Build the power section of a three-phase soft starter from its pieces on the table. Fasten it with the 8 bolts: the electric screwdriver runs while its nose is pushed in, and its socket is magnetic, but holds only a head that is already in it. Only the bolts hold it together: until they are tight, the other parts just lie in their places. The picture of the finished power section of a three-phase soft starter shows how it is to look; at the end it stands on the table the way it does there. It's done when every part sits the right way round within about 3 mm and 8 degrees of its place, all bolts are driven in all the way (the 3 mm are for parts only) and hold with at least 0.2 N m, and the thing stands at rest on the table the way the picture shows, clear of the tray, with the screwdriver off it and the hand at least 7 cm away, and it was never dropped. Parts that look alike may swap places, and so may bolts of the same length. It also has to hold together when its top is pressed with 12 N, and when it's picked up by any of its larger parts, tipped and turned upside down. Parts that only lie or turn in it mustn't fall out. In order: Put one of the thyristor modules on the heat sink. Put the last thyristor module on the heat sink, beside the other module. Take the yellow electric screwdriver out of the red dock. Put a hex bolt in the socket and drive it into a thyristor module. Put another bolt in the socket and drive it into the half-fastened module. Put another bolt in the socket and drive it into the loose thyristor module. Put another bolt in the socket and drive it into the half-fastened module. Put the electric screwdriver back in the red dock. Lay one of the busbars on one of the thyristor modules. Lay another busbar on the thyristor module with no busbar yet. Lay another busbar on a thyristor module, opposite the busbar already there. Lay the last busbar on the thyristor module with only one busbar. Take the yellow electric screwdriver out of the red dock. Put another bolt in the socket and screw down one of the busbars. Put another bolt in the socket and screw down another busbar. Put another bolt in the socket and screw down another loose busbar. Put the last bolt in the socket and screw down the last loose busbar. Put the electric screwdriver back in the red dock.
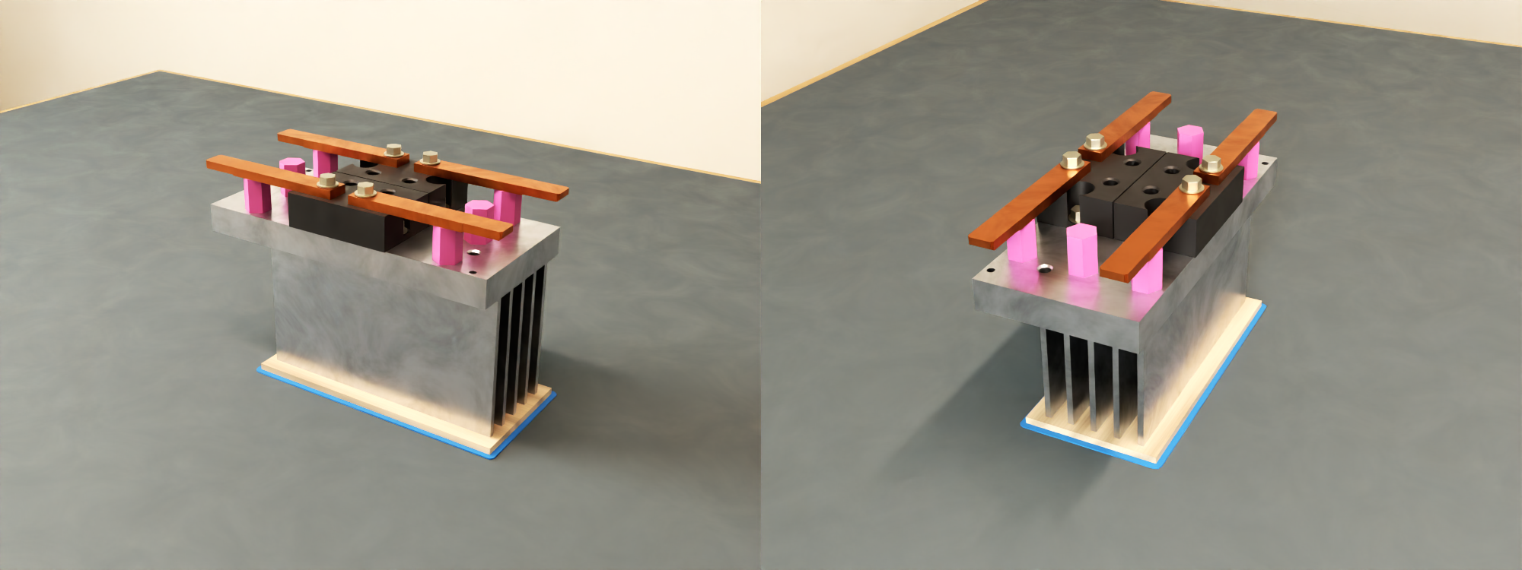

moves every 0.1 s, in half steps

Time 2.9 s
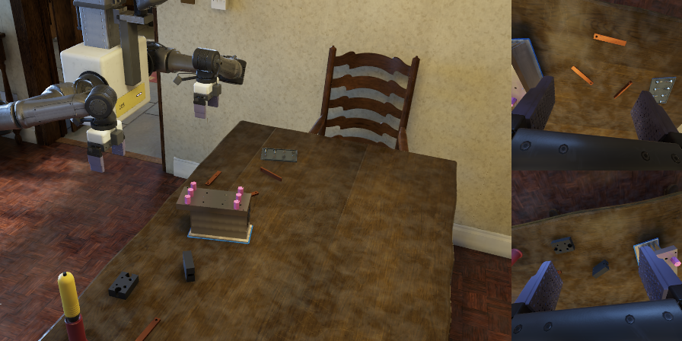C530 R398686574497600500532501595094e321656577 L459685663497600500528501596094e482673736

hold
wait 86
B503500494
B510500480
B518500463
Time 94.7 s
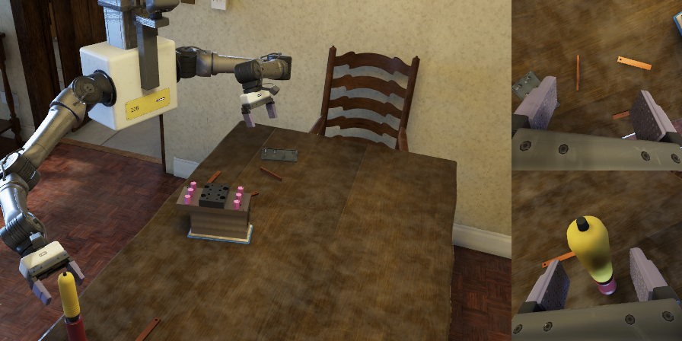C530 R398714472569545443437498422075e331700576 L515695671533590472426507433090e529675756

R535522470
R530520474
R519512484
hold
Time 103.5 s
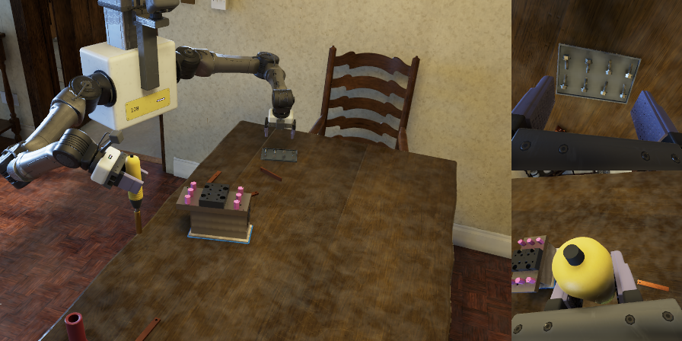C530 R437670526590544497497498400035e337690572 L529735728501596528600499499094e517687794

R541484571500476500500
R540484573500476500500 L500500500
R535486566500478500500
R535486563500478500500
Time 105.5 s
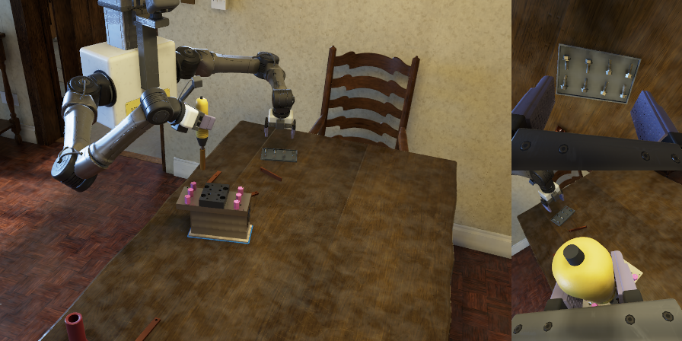C530 R472658593568545558565498424035e376691571 L529735728501596528600499499094e517687794

hold
hold
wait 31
L500500500500500500460
L500500500499492497460
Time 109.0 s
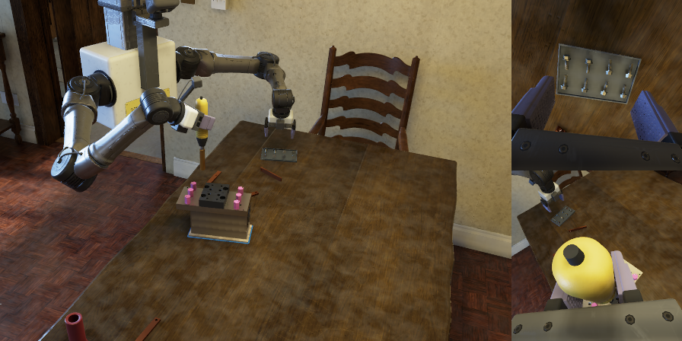C530 R472658593568545558565498424035e376691571 L529735728501596528600499499094e517687794

L500502500499484495460
L503504499498472492500
L504506500499460490460
L504506500498448487460
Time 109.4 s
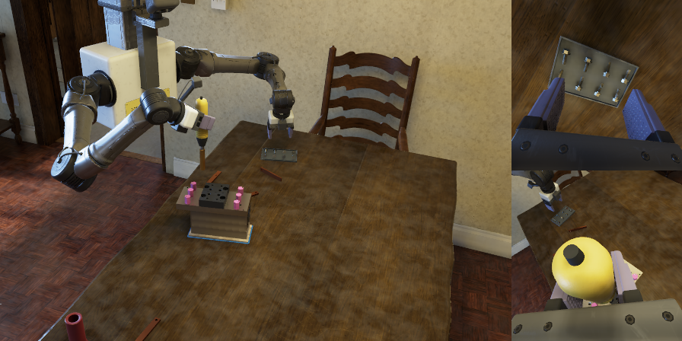C530 R472658593568545558565498424035e376691571 L529736728501596528597493522068e517687794

L503508502498438485460
L505510503497430482460
L507510504497426482460
L507508504497424482464e497496505
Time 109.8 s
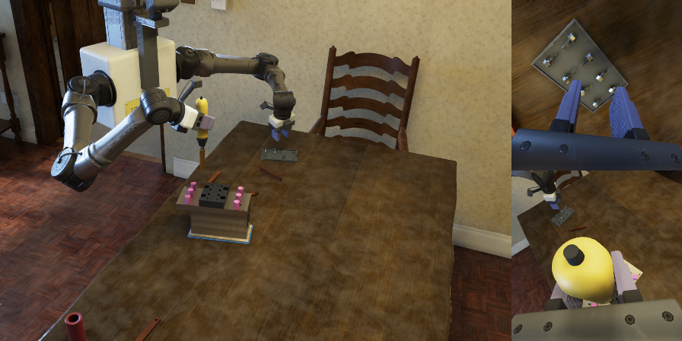C530 R472658593568545558565498424035e376691571 L529738726499597526573483566032e516689795

Re505506503 L504508505497424482500
L506508506498424480500
L506512506499424483500
L506510506499424483500
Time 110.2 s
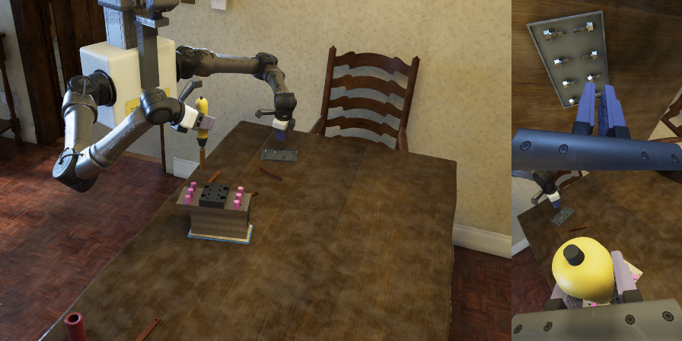C530 R472658593568545558565498424035e377692571 L531740726499597524533478592009e516689796

L506510506497424482500
L505508508498424480500
L505508508499424483500
L506508506499424483500
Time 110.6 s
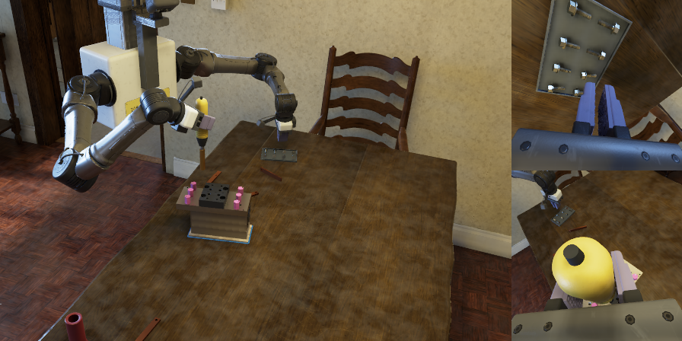C530 R472658593568545558565498424035e377692571 L533743726498598522477478595009e515690797

L508508507499424483500
L505510510499424483500e498494508
L505510510499426483500
L505508510499424483500
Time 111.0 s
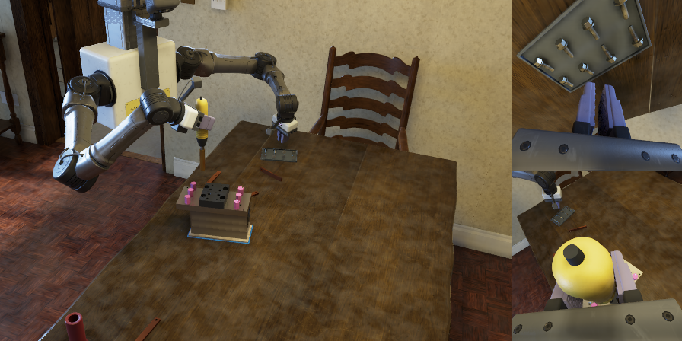C530 R472658593568545558565498424035e377692571 L536745727499598520430485569009e514689798

L505508510499424483500
L505510510500426484500
L505508510500430484500
L505508510499440486500
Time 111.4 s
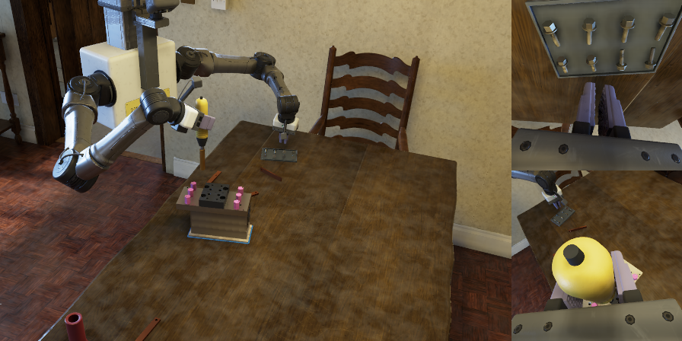C530 R472658593568545558565498424035e377692571 L540747730500598520402496519009e513690800

L504506509500450488500
L504504505501464491500
L503502502500476493500
L502502501499486497500
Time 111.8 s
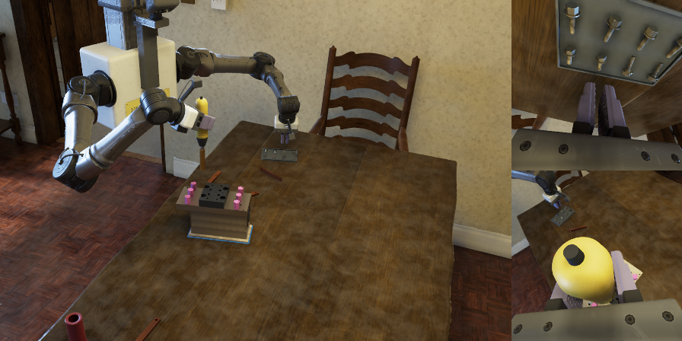C530 R472658593568545558565498424035e377692571 L541747731501598520400502495009e513690801

hold
hold
hold
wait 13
L500504500
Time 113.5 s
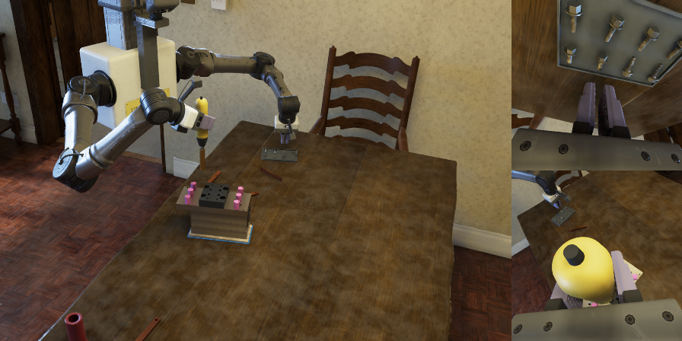C530 R472658593568545558565498424035e377692571 L541747731500598520400502494009e513690801

L498514499500498500500
L498526499500496500500
L499532497500494500500
L501532498
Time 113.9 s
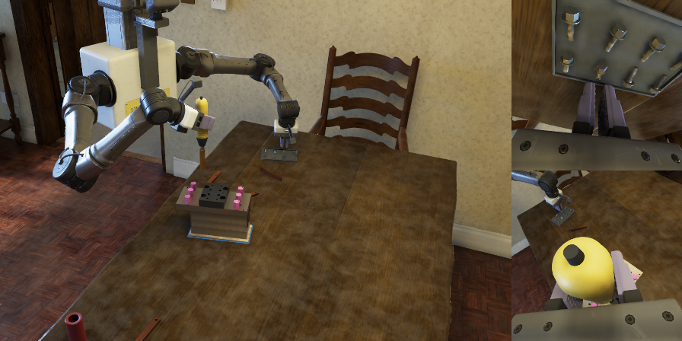C530 R472658593568545558565498424035e377692571 L541753731500598520400502491009e513692800

L500526500498498499500
L500520500
L500516500
L499514497
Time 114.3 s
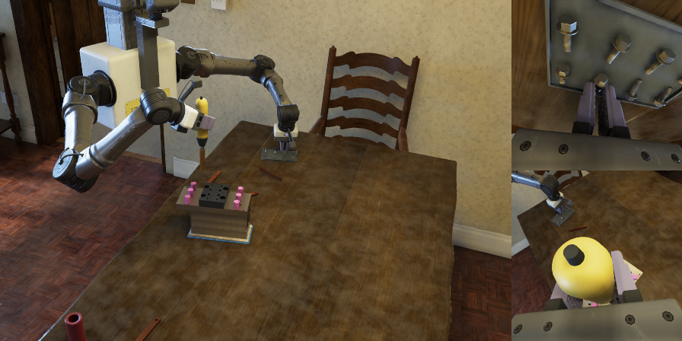C530 R472658593568545558565498424035e377692571 L541757731500598519400502490009e512693800

L493508491
L490504485
L490500482
L493500484
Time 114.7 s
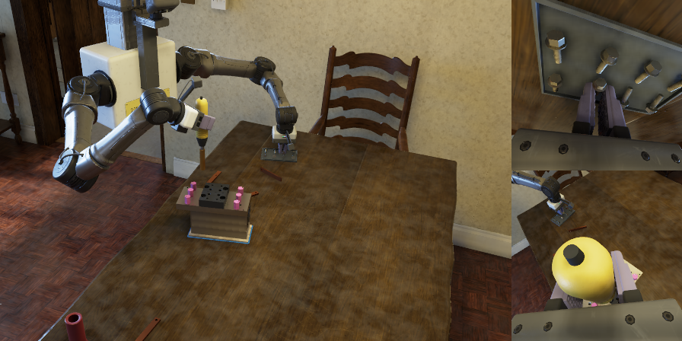C530 R472658593568545558565498424035e377692571 L539758729500598519400502490009e513695798

L496500491494500499500
L499502495485500498500
L499504497478500498500
L502504497475500499500
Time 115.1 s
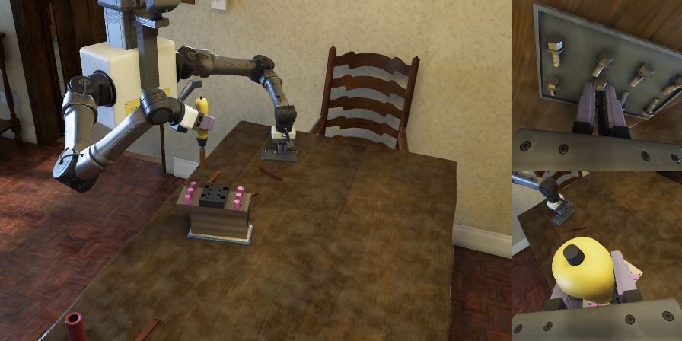C530 R472658593568545558565498424035e377692571 L539758727501600508401502490009e512694800

L501504494478500501500
L502502497484500500500
L501500498
hold
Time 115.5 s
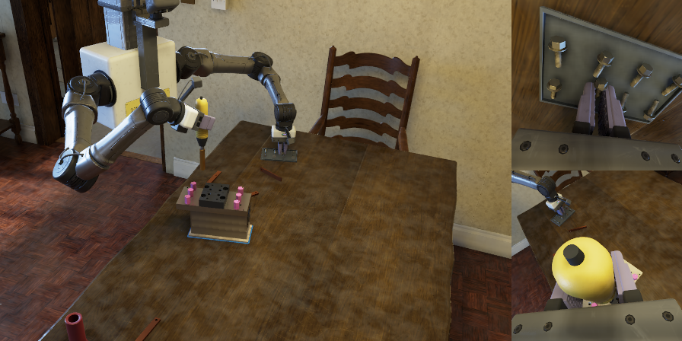C530 R472658593568545558565498424035e377692571 L539758727501600499401501490009e510691804

hold
L501500498500500500491
hold
hold
hold
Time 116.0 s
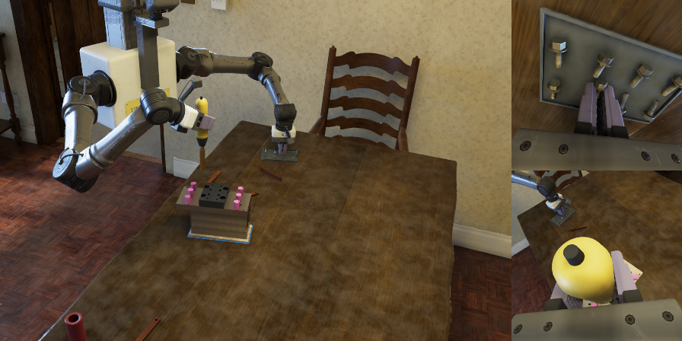C530 R472658593568545558565498424035e377692571 L539758727501600499401501490005e510692804

hold
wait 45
L500492500
L498474499
L499456486496502502500
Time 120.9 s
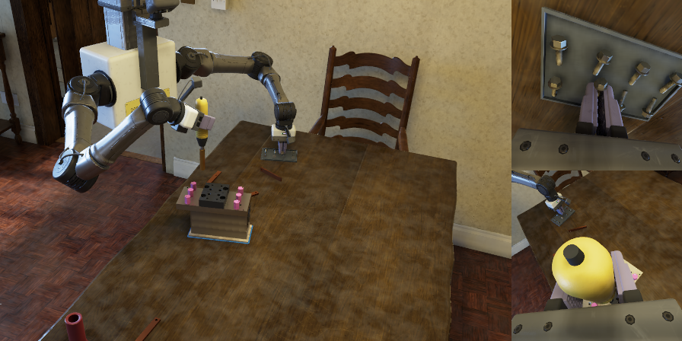C530 R472658593568545558565498424035e377692571 L539756727501600499401501490005e510691804

L500448461491506507500
L497452431485510510500e521506466
L493464403478516513500
L491470387476518513500
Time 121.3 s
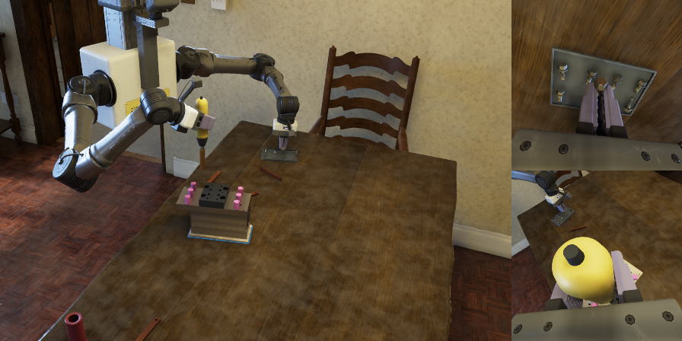C530 R472658593568545558565498424035e377692571 L538746714495599489400495497005e514692798

L488474383475518515500
L488470383473518514500
L487472385473518514500
L485470386471518513500
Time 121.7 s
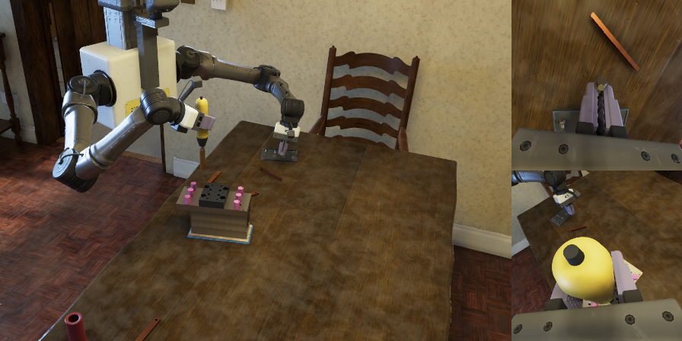C530 R472658593568545558565498424035e377692571 L535741693484595475402486510005e519699783

L479472387471518513500
L476470388471518513500e513520424
L471470389471518513500
L468468390471518513500
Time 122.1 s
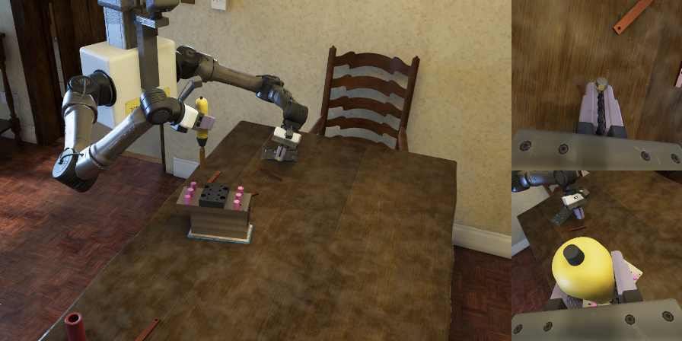C530 R472658593568545558565498424035e377692571 L530734667469585458406480528005e522704767

L463468391471518513500
L460470396472516511500
L460472408475514511500
L460474422478512510500
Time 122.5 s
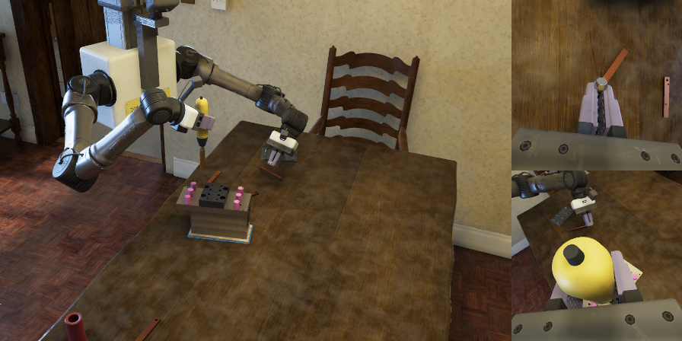C530 R472658593568545558565498424035e377692571 L522727646456573447412479543005e521709750

L461478432479510508500
L458478435479510508500
L448474427478512510500
L438470416474514512500
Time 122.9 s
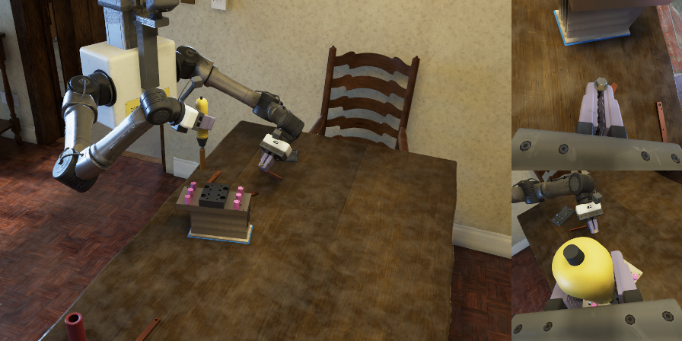C530 R472658593568545558565498424035e377692571 L512722632447561441418481553005e518713739

L430468411471514513500
L426468414474514512500
L424468417474512512500e470514426
L423466419474512512500
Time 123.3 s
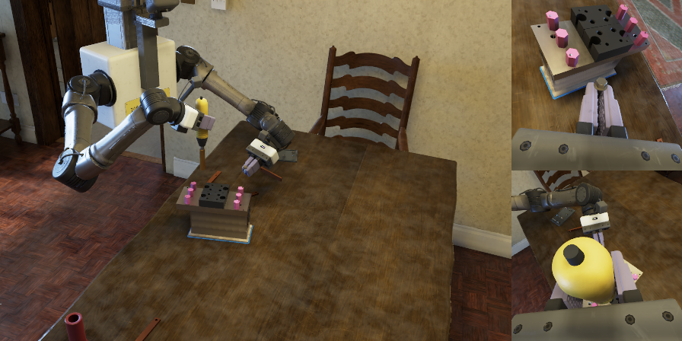C530 R472658593568545558565498424035e377692571 L497714614436544437425485565005e512717723

L421466422474512512500
L418466423476512513500
L422468425477510512500
L426474432480508509500
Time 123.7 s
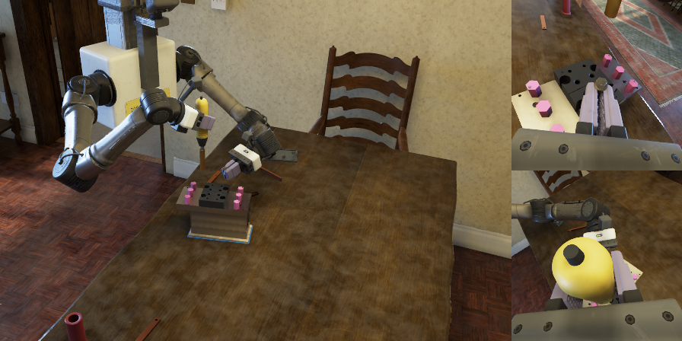C530 R472658593568545558565498424035e377692571 L481707598428527436432490573005e503719708

L437482446486504508500
L449490457492502505500
L461496467
L472498476
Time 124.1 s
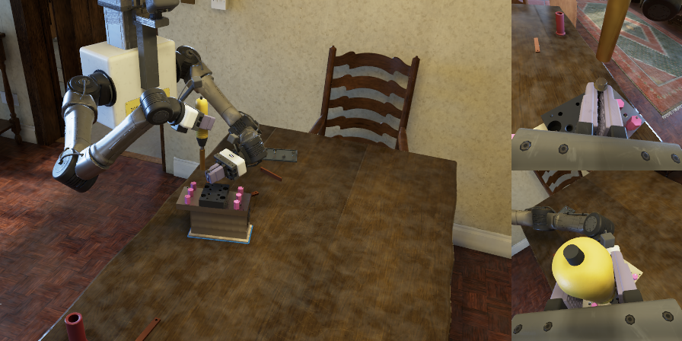C530 R472658593568545558565498424035e377692571 L470705589425520437434493575005e496720698

L487500487498500499500
L498500496
hold
hold
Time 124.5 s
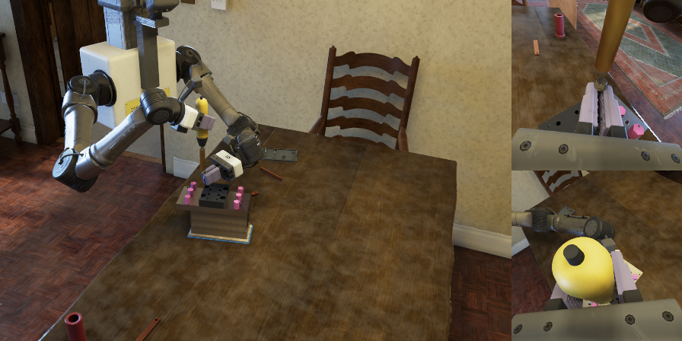C530 R472658593568545558565498424035e377692571 L468705587425520436434494575005e495720697

hold
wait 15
L496494495
L493486491
L493484491
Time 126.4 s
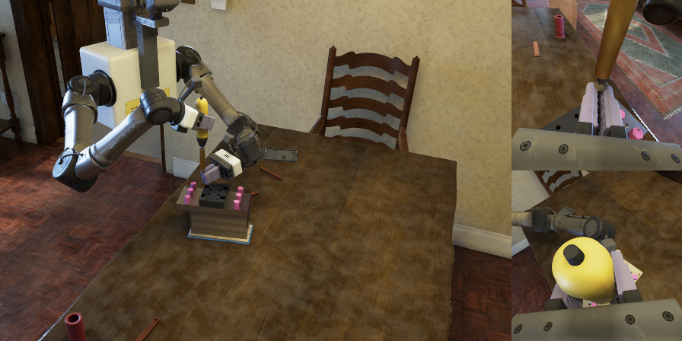C530 R472658593568545558565498424035e377692571 L467703586425520436434494575005e495719696

L499486495
L501490498
hold
L500494500
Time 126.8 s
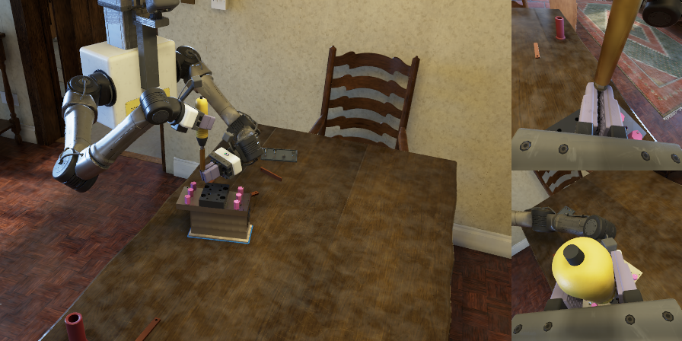C530 R472657593568545558565498424035e377692571 L467702586425520436434494575005e495718695

hold
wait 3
L501498498
L499502497
L499504497
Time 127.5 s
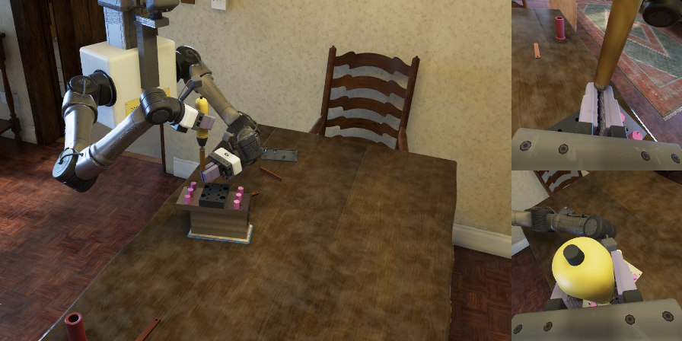C530 R472658593568545558565498424035e377692571 L467702586425520436434494575005e495718695

L498504499
hold
hold
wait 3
L500496500
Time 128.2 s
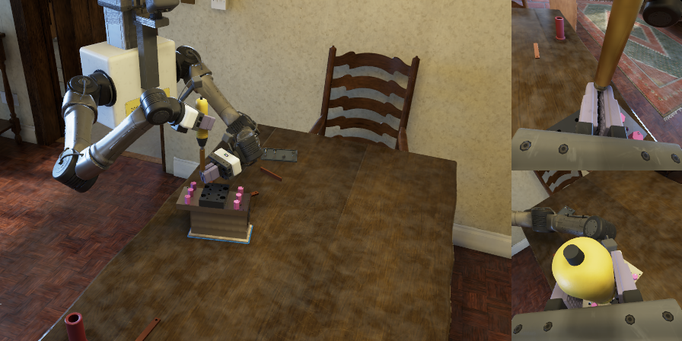C530 R472658593568545558565498424035e377692571 L467702586425520436434494575005e495718695

L501492498
L501492498
L501492498
L500492500
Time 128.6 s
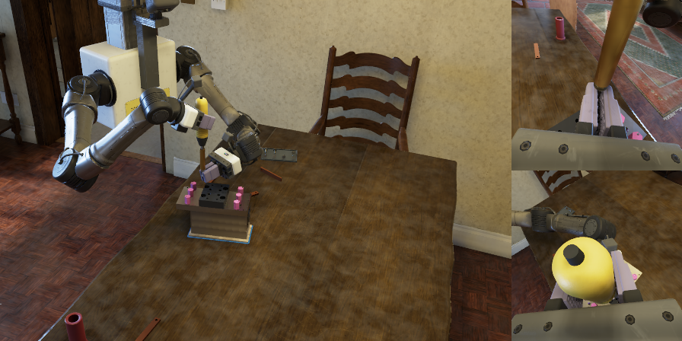C530 R472657593569545558565498424035e377692571 L467701586425520436434494575005e495718695

hold
L500492500
hold
L500492500
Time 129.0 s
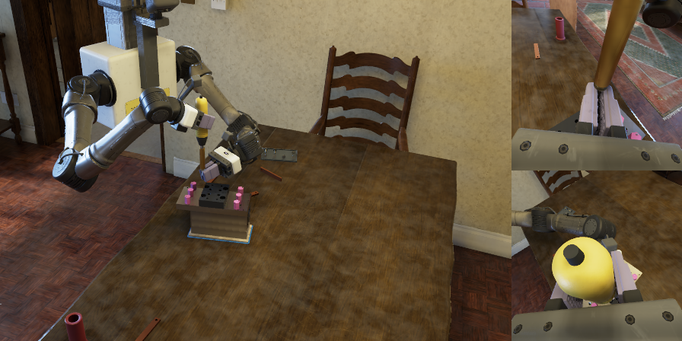C530 R472657593569544558565498424035e377691571 L467701586426521437434494575005e495717695

hold
L501492498
hold
hold
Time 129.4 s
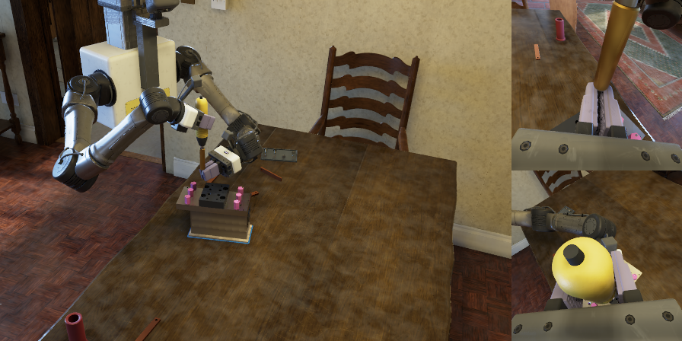C530 R472657592569545558565498424035e377692571 L467700586426520437434494575005e495717695

L502498501
L502502501
L500506500
L500504500
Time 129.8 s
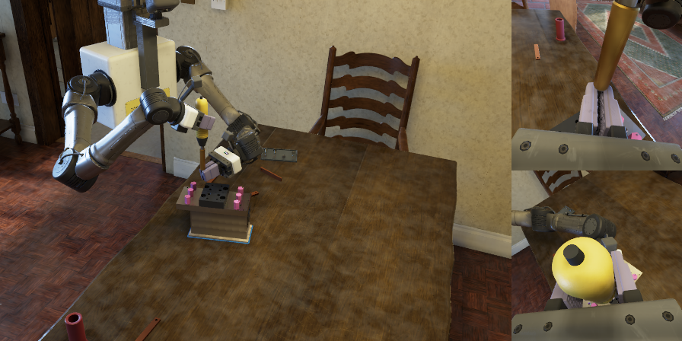C530 R472658593568545558565498424035e377692571 L467701586425520436434494575005e495717695

hold
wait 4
L500502500500500500514
L500502500500500500510
R500498500
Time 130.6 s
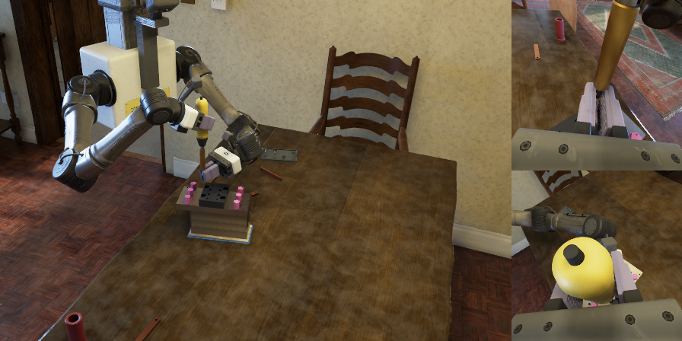C530 R472658593568545558565498424035e377692571 L467701586425520436434494575012e495718695

hold
L501500498
hold
L505498503
L516498512
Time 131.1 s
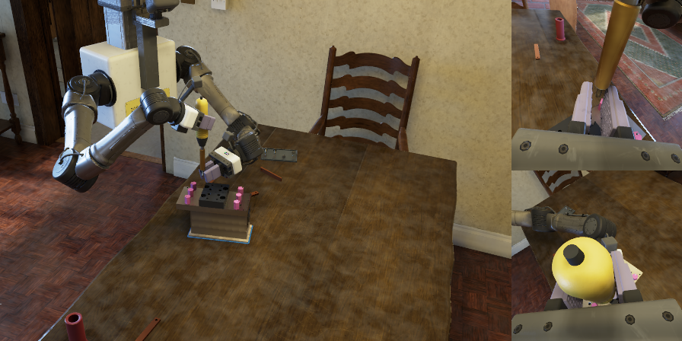C530 R472658593568545558565498424035e377692571 L467701586425520436434494575015e495718695

R500502500 L529498525504500498500e526492523
R501514498 L539498535511500490500
R501528498 L545496541516500481500
R500542500 L545496541519500476500
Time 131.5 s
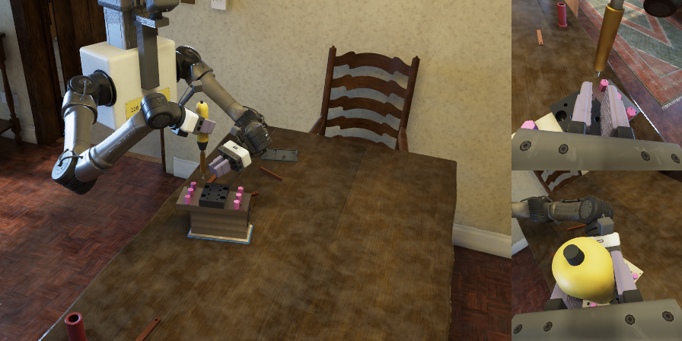C530 R472661592568545558565498424035e376694572 L474700592427529438434493575015e502714701

R499550502 L540498538519500476500
R500552500 L534496530517500480500
R501546498 L521498520513500487500
R501536498 L511498509
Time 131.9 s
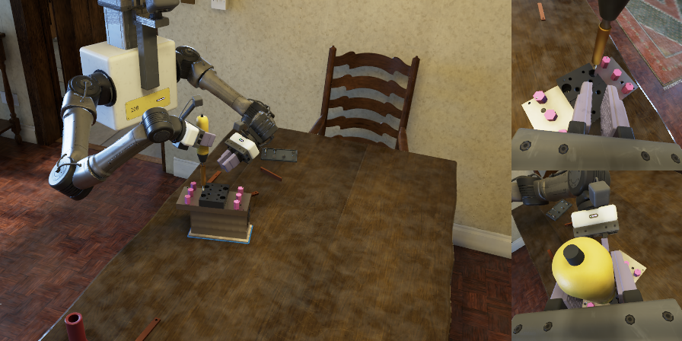C530 R472672593568545558565498424035e373700573 L481700599433546442433494574015e508708704

R500524500
hold
hold
R499498497
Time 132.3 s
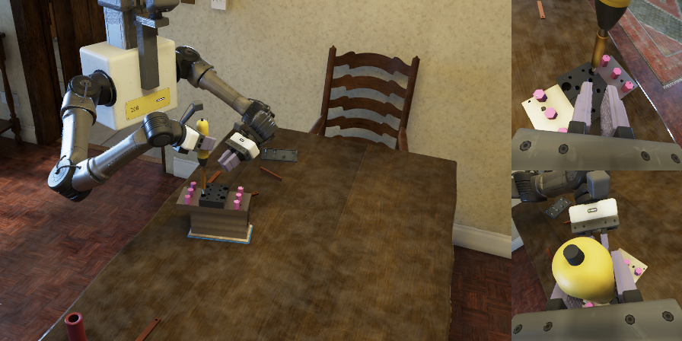C530 R472674593568545558565498424035e372701573 L481700599433546442433494574015e509707705

hold
hold
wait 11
R500500500
R500504500
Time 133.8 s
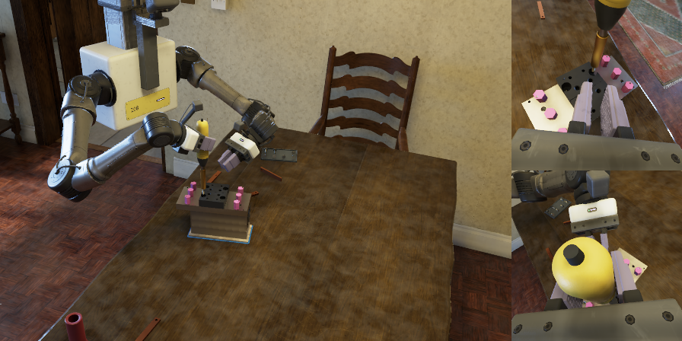C530 R472675593568545558565498424035e372701573 L481700599433546442433494574015e509707705

R498512499
R498522499
R500524500
R500522500
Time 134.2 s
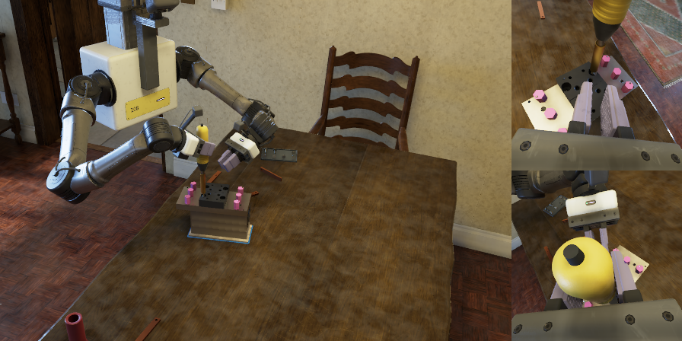C530 R472679593568545558565498424035e370704574 L481700599433546442433494574015e509707705

R501514498
R499512497
R501508498
hold
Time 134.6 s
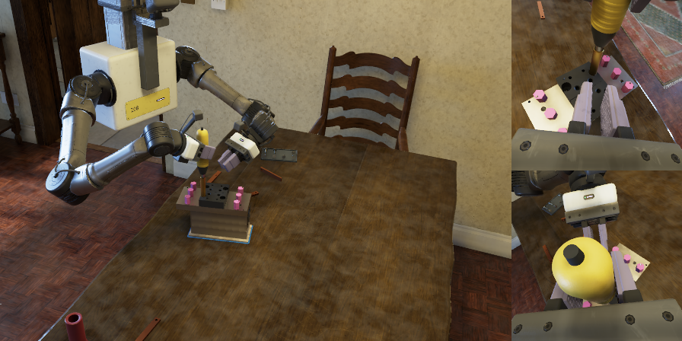C530 R472682593568545558565499424035e369705574 L481700599433546442433494574015e509707705

hold
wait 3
R500500500
R500504500
R500508500
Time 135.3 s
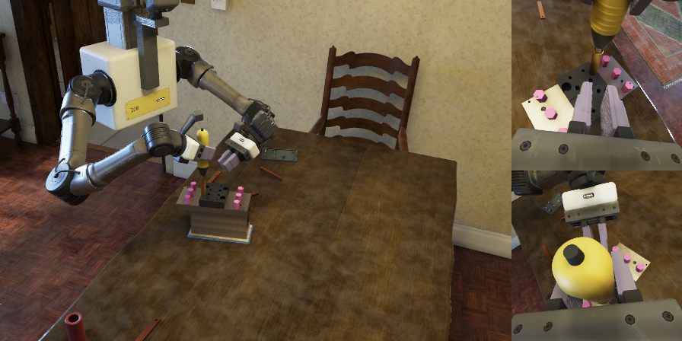C530 R472683593568545558565498424035e369705574 L481700599433546442433494574015e509707705

R498510499
R498508499
R500508500
R500506500
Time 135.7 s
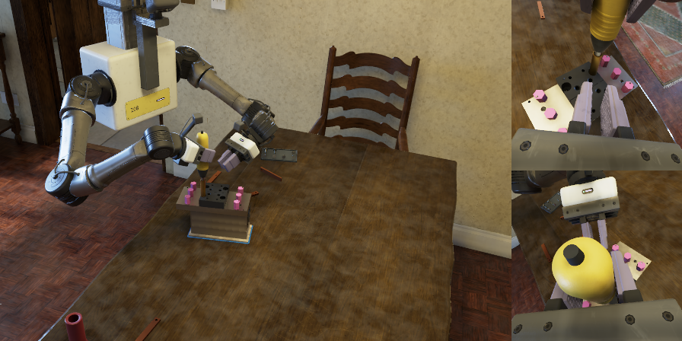C530 R472685593568545558565498424035e369706574 L481700599433546442433494574015e509707705

R500506500
R500506500
R500510500
hold
